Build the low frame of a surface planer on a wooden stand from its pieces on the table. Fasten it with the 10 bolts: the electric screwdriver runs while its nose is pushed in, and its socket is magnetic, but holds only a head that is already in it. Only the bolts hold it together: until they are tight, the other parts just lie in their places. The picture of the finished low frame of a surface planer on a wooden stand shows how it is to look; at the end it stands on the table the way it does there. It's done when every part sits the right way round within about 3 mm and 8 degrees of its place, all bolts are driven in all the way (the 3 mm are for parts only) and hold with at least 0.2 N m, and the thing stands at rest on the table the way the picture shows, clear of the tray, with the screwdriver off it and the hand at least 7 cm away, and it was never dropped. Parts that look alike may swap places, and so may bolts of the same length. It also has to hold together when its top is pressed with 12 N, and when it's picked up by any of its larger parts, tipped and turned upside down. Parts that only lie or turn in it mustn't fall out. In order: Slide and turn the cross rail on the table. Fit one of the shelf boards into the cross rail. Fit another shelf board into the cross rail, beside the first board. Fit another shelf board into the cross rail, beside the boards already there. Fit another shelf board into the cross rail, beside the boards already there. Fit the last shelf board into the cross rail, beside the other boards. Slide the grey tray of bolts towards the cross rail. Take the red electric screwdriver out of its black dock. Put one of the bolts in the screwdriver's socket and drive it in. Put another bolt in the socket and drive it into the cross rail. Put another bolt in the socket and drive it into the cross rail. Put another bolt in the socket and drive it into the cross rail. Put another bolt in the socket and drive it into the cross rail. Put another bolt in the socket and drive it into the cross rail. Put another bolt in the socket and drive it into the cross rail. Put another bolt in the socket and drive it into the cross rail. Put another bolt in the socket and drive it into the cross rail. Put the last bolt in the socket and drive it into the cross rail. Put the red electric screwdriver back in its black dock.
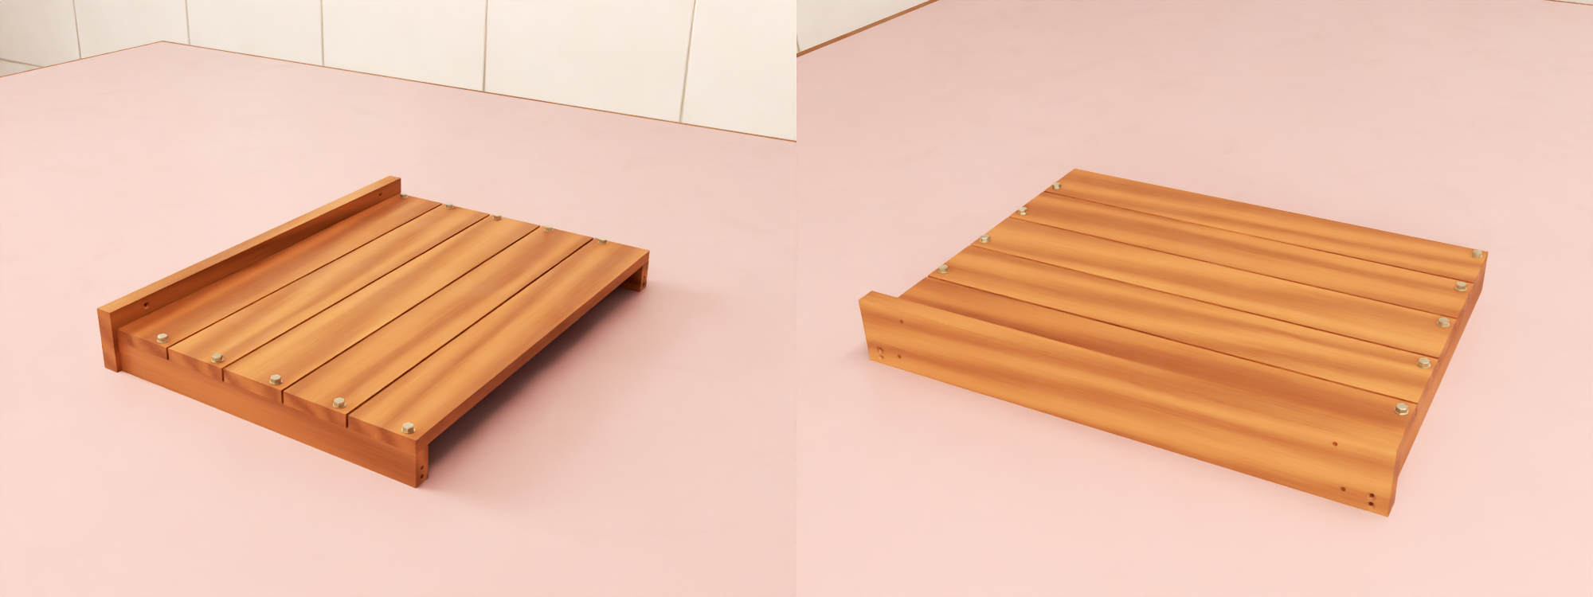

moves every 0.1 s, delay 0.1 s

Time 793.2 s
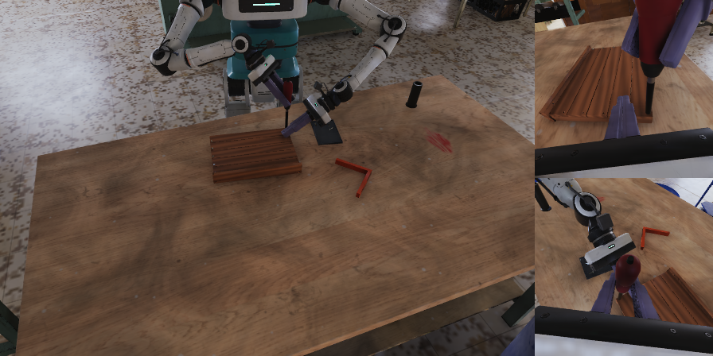C546 R519697542564570469456500410029e404670571 L512725531420553472467500594000e615651594

R500505500
R500506500
hold
R500506500
hold
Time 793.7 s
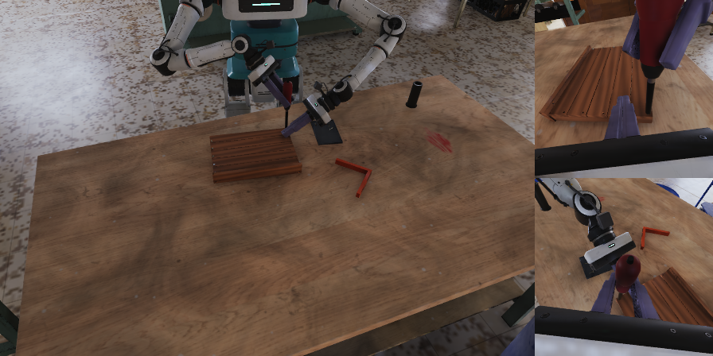C546 R519697542564570469456500410029e404670572 L512725531420553472467500594000e615651594

R500506500
hold
R500506500
R500506500
hold
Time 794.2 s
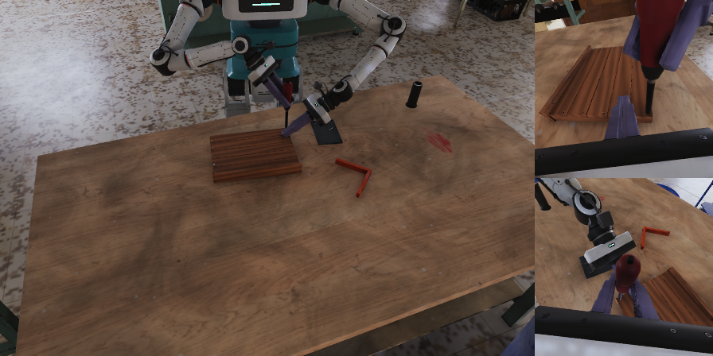C546 R519698542564570469456500410029e404671572 L512725531420553472467500594000e615651594

R500506499
hold
R500506500
R500507500
hold
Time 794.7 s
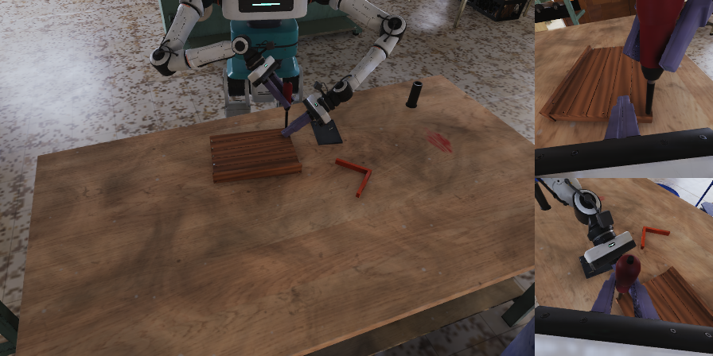C546 R519698542564570469457500410029e404671572 L512725531420553472467500594000e615651594

hold
hold
hold
hold
R500507499
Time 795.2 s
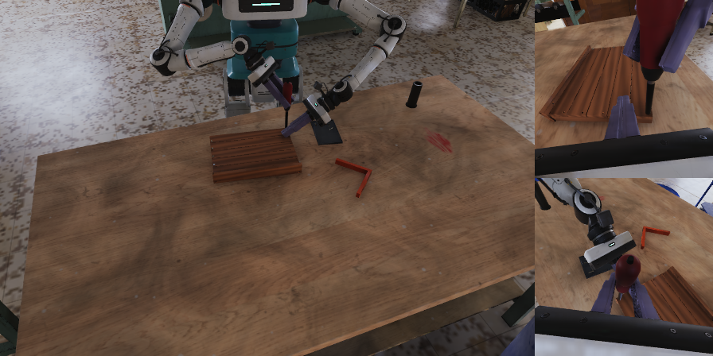C546 R519698542564570469457500410029e404671572 L512725531420553472467500594000e615651594

hold
hold
hold
hold
hold
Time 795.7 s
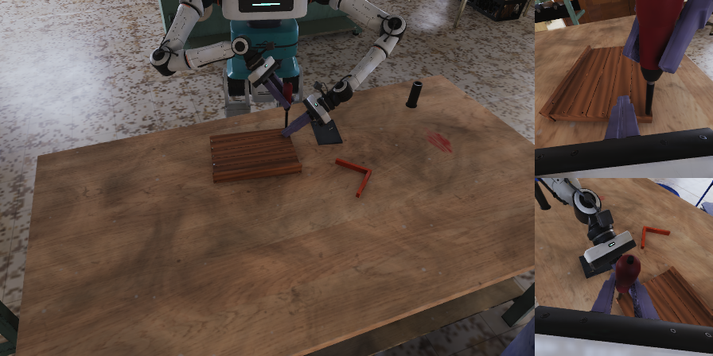C546 R519698542564570469457500410029e404671572 L512725531420553472467500594000e615651594

hold
R500507500
hold
hold
hold
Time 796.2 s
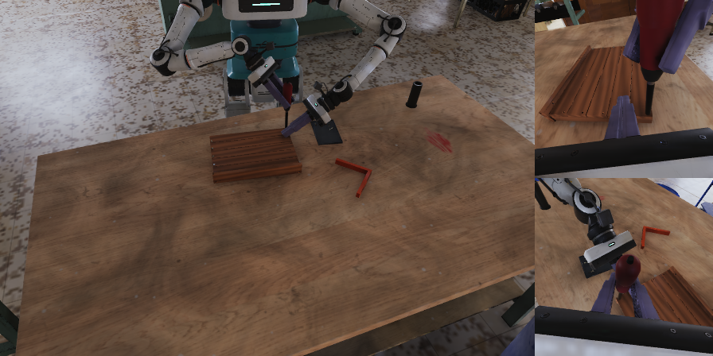C546 R519698542564570469457500410029e403671572 L512725531420553472467500594000e615651594

hold
hold
hold
hold
hold
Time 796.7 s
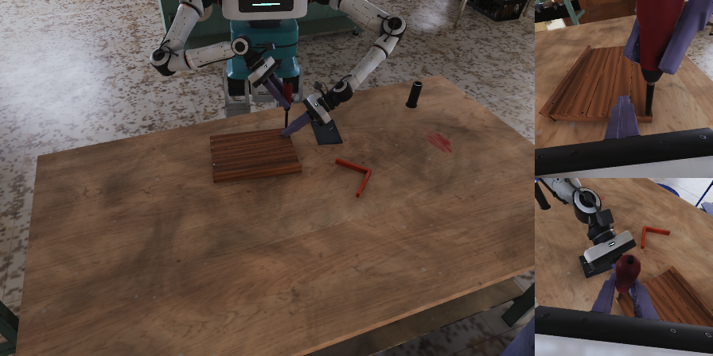C546 R519698542564570469457500410029e403671572 L512725531420553472467500594000e615651594

R500507499
hold
hold
hold
hold
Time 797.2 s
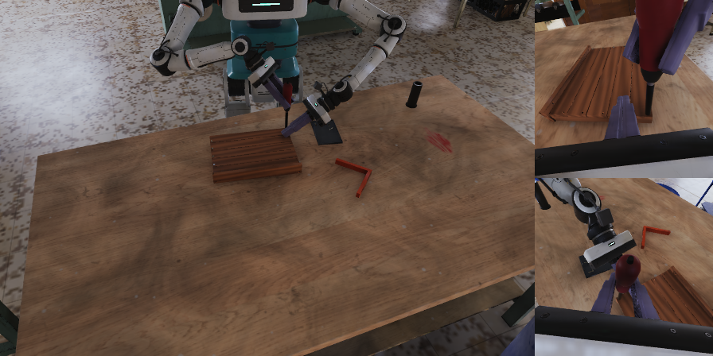C546 R519699542564570469457500410029e403671572 L512725531420553472467500594000e615651594

hold
hold
R500506500
hold
hold
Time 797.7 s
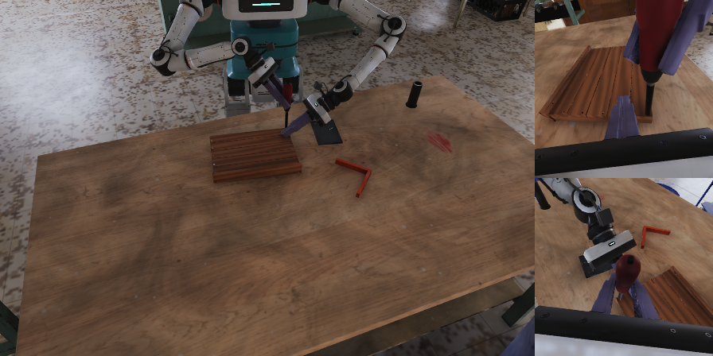C546 R519699542564570469457500410029e403671572 L512725531420553472467500594000e615651594

hold
hold
R500507500
hold
hold
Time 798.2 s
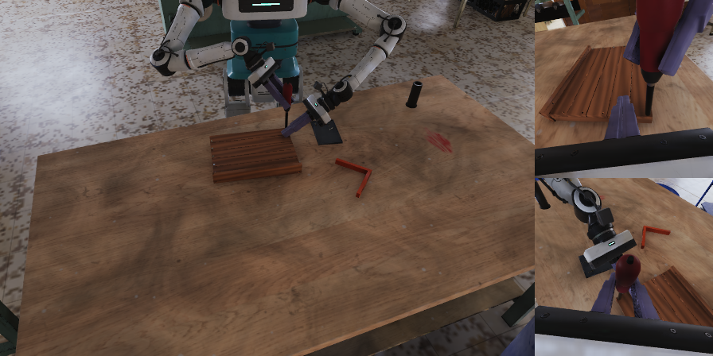C546 R519699542564570469457500410029e403671572 L512725531420553472467500594000e615651594

hold
hold
R500507499
hold
hold
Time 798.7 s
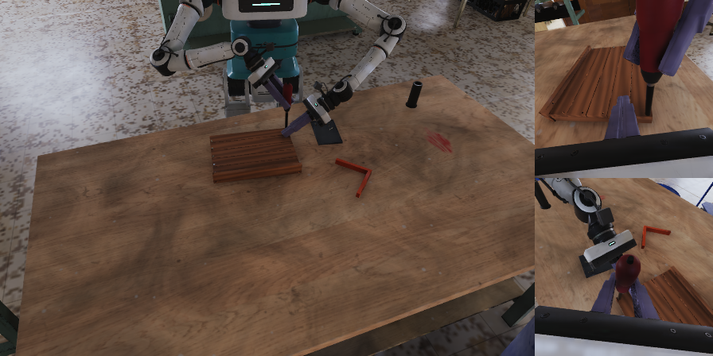C546 R519699542564570469457500410029e403671572 L512725531420553472467500594000e615651594

hold
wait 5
Re489450477
hold
hold
hold
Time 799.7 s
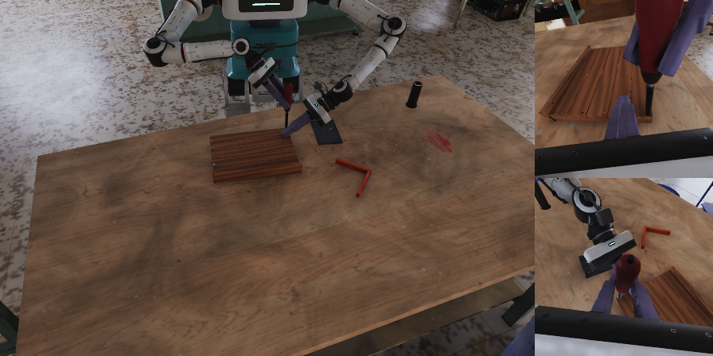C546 R519699542565570469457500410029e401659567 L512725531420553472467500594000e615651594

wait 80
R499505500
R499502500
R499497500
R499490500
R499479500 L500502501
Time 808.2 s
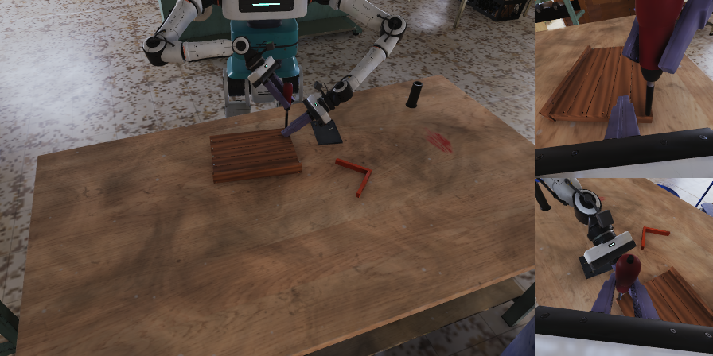C546 R519698542564570469457500410029e401657566 L512725531420553472467500594000e615651594

R500468500500501500500 L501500502
R501464499500502500500 L502496502
R502465496500504500500 L504490501
R502468494500507500500 L505485502
R502475491500511500500 L506484504502499499509
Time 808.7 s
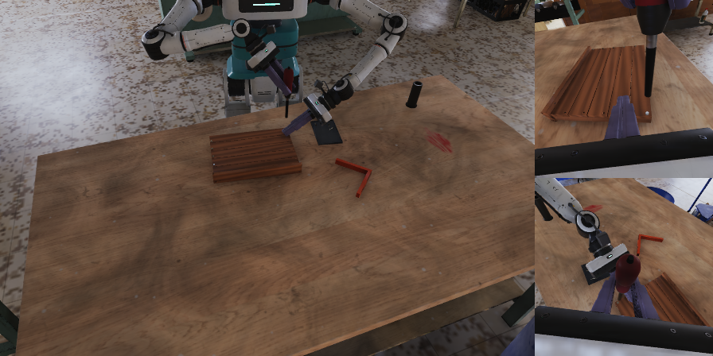C546 R519682541563571467453500412029e403649562 L513723532420553472467500594000e616649594

R502482487499515500500 L509487505505499498500
R502487484499518499500 L510491507509498497500e502472495
R501491485500519499500 L511496509513497496500
R500492487500517500500 L513499510515496494500
R500493489499515500500 L513501511516496493500
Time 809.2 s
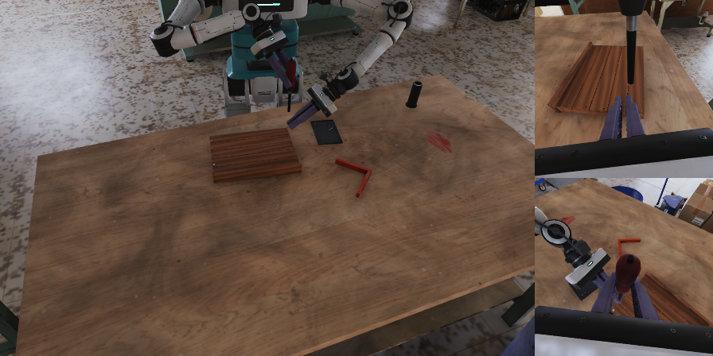C546 R520673534551570450430501429029e413644557 L519717535424560476463490592008e618636593

R500494491499512500500 L513502510516495493500
R500496493500508500500 L514502510516494493500e492476492
R500498496 L514502510515493492500e494480495
R500499499500501500500 L514502511515494491500e494484496
L514502511515494491500e495488496
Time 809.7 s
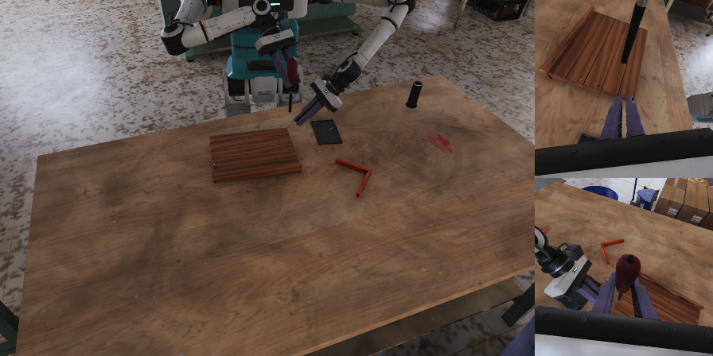C546 R520670530540570442417500444029e421642554 L526717540435575489451469582008e614621589

L514502511514493491500e496491497
L514502511514492490500e496492497
L514502512514492490500e497496498
L514501511513492490500e498497499
L515501512512492489500e499499499
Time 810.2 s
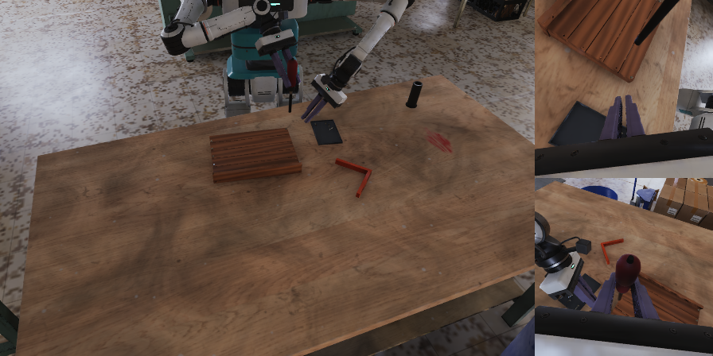C546 R520671530540571441417500444029e422642554 L534718547450587503434460564008e612617588

L515500512512491489500e499501498
L514501512512491489500e498502497
L515502511511491488500e498505497
R500499500 L516501511510491488500e499506497
L516499511510491488500e499507497
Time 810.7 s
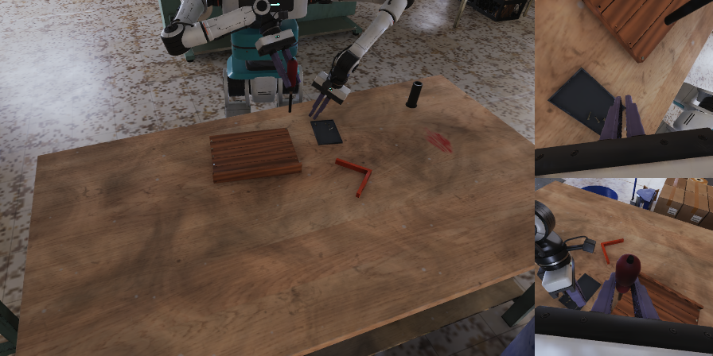C546 R520671530540571441417500444029e422642554 L543719553468593516417464542008e611618587

L515500512510491487500e498508496
L515500511509491487500
L515500510508491487500e493499493
L514500510507491486500
L513500511507491487500
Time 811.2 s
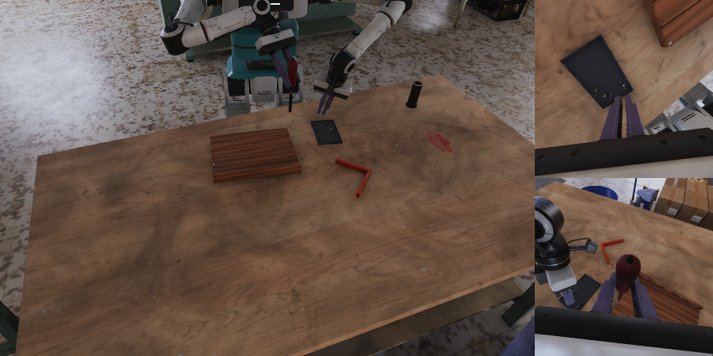C546 R520670530540571441417500444029e422642554 L552719559487595528404481521008e610620585

L512503510506493488500e494504493
L510509508505495491500
L507513505503496494500
L503516503502498497500
L500514501
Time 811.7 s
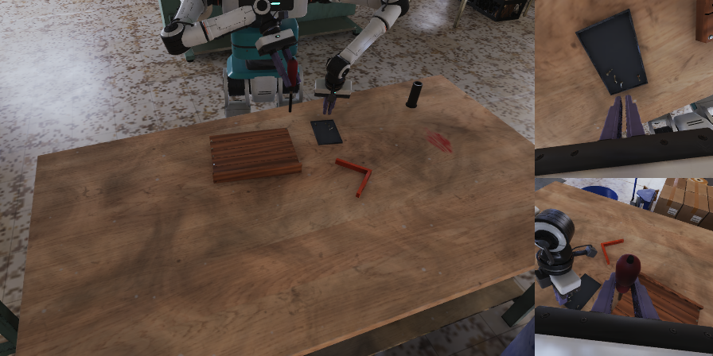C546 R520670530540570441417500444029e422642554 L558722564502593537400499508008e606622581

L500510501
L500505501
L500502500
hold
hold
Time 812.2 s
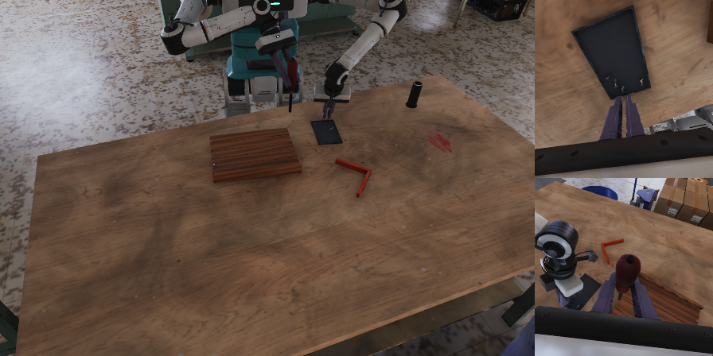C546 R520670530540571441417500444029e422642554 L558727564502593538400499507008e605624580

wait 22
L500502500
L500504500
L500506500499499499500
L500508500
L500509500500500500500
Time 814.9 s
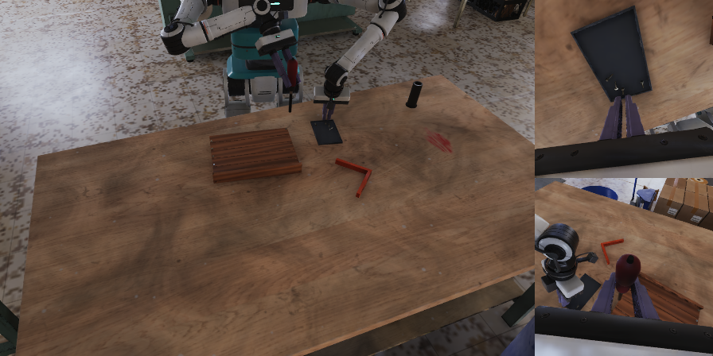C546 R520670530540571441417500444029e422642554 L558729564503593537400500506008e605625579

L500509500
L499507500
L499504500
L500502499
L500502499
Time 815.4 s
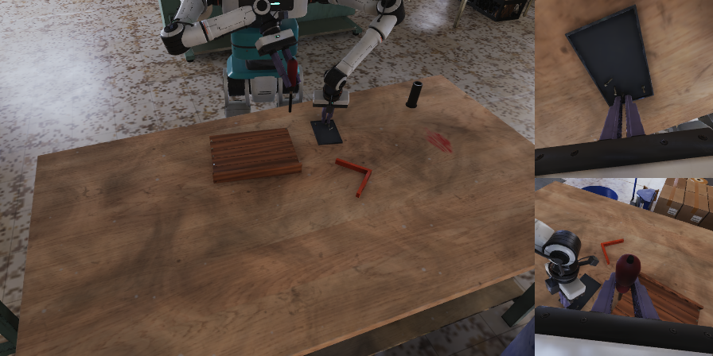C546 R520670530540571441417500444029e422642554 L558733564503593537400500507008e604627578

L500501500
hold
L500501500500500500492
hold
hold
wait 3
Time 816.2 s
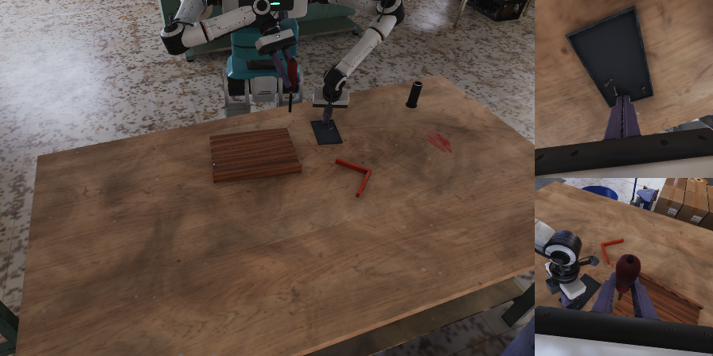C546 R520670530540571441417500444029e422642554 L558733564503593537400500507001e603627578

hold
L500500500
L500498500
L500496500
L500494500
L500493500
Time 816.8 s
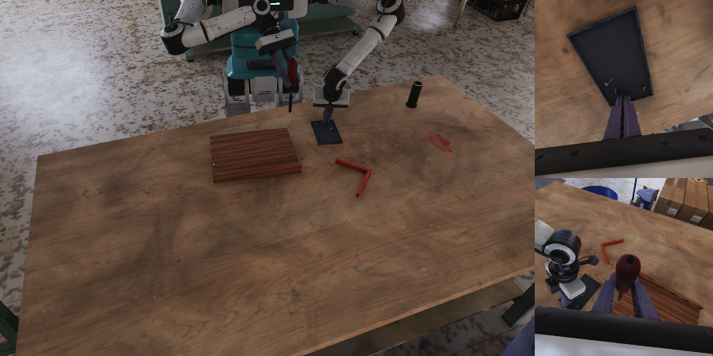C546 R520670530540571441417500444029e422642554 L558732564503593537400500507002e604627578

L500493500
L500496501
L499498501
hold
hold
